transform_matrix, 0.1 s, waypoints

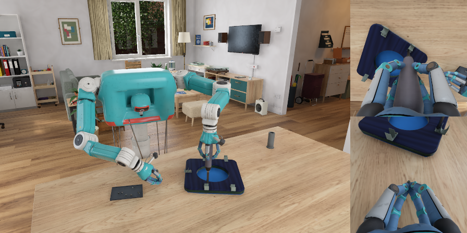R 468 8 43, 0 70 -72, 73 -48 -48, 0, tips 0 -4 123, 5 0 123, 0 6 124, -6 0 124. L 564 220 185, -1 -1 -100, 82 -57 -1, 22, tips 0 17 122, 18 0 122, 0 -18 122, -17 0 122. Base. Camera 1447 -210 703, -91 28 -32, 30 95 -2
right matrix: 0.679 0.734 -0.005 0.468 0.528 -0.484 0.698 0.008 0.510 -0.476 -0.716 0.043; gripper: 0.000; thumb: 0.000 -0.004 0.123; index: 0.005 0.000 0.123; middle: 0.000 0.006 0.124; ring: -0.006 0.000 0.124
left matrix: 0.570 0.821 -0.015 0.564 0.821 -0.570 -0.007 0.220 -0.014 -0.008 -1.000 0.185; gripper: 0.022; thumb: 0.000 0.017 0.122; index: 0.018 0.000 0.122; middle: 0.000 -0.018 0.122; ring: -0.017 0.000 0.122
base: 0.000 0.000 0.000

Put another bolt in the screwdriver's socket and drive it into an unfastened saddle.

right matrix: 0.688 0.726 -0.003 0.468 0.527 -0.497 0.689 0.008 0.499 -0.476 -0.724 0.043; thumb: 0.000 0.018 0.107; index: -0.026 0.000 0.097; middle: 0.000 -0.026 0.097; ring: 0.026 0.000 0.097
left matrix: 0.571 0.821 -0.017 0.563 0.821 -0.571 -0.004 0.220 -0.013 -0.011 -1.000 0.179; gripper: 0.008; thumb: -0.001 -0.013 0.099; index: -0.023 -0.003 0.083; middle: -0.002 0.025 0.080; ring: 0.026 -0.003 0.079
